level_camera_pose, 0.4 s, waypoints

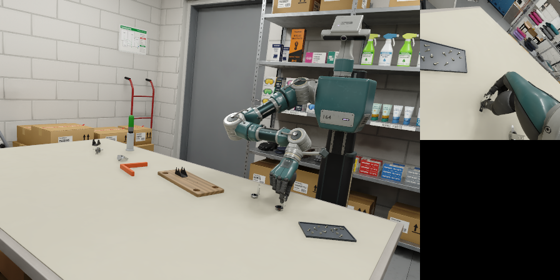R 293 374 1068, 0 100 0, -62 0 -78, 0, tips 15 38 125, 16 60 125, 7 44 64, -10 42 57, -21 41 52. Base. Camera 420, 2 18 98, 100 -9 0
R573594517500600500438500422000t500500500i500500500m500500500r500500500l500500500 B500500500

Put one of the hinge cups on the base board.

R572579517500600500439500421000t500507498i501493498m500500501l501500500
